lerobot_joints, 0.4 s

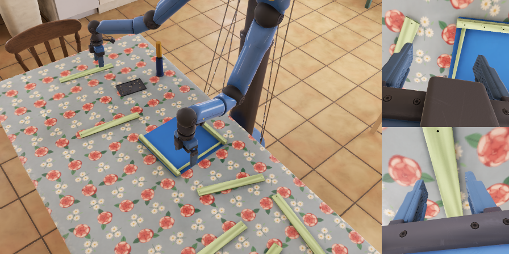R joints 42 36 48 2 -81 -34, 503 -587 54, 5 -1 -100, 13 99 -1, 58. L joints 13 24 91 0 -114 -13, 552 323 178, 0 0 -100, 0 -100 0, 94. Torso joints 717. Base. Camera 1136 1106 1414, -41 -53 -74, -81 59 2
{"right_j1.pos": 41.7, "right_j2.pos": 36.0, "right_j3.pos": 47.7, "right_j4.pos": 1.7, "right_j5.pos": -81.4, "right_j6.pos": -34.4, "right_grip.pos": 62, "left_j1.pos": 12.8, "left_j2.pos": 23.8, "left_j3.pos": 90.7, "left_j4.pos": 0.0, "left_j5.pos": -114.5, "left_j6.pos": -12.8, "left_grip.pos": 100, "t1.pos": 716.9, "forward.pos": 0.0, "left.pos": 0.0, "turn_left.pos": 0.0}

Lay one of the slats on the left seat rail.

{"right_j1.pos": 41.9, "right_j2.pos": 36.6, "right_j3.pos": 40.0, "right_j4.pos": 5.8, "right_j5.pos": -68.7, "right_j6.pos": -36.2, "right_grip.pos": 62, "left_j1.pos": 12.8, "left_j2.pos": 23.8, "left_j3.pos": 90.7, "left_j4.pos": 0.0, "left_j5.pos": -114.5, "left_j6.pos": -12.8, "left_grip.pos": 100, "t1.pos": 716.9, "forward.pos": 0.1, "left.pos": -0.1, "turn_left.pos": 0.0}
